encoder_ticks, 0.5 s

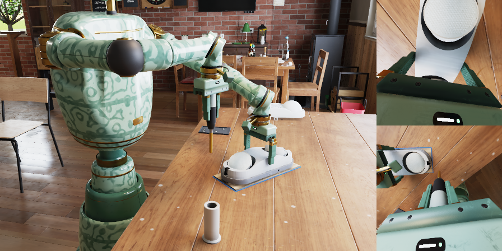R joints 97 17 -90 93 126 -110 128, 470 -33 246, 0 0 -100, -29 -96 0, 30. L joints 72 14 -77 55 95 -98 -49, 584 126 66, 1 0 -100, -87 48 -1, 110. Torso joints 334. Base. Camera 879 -919 542, -46 83 -32, 88 48 -2
3149,2242,1029,3105,3476,794,3508,30,2868,2202,1174,2670,3134,938,1489,110,334,0,0,2048

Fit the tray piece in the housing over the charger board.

3153,2243,1029,3107,3480,793,3511,0,2897,2219,1149,2705,3172,924,1516,110,333,0,0,2048
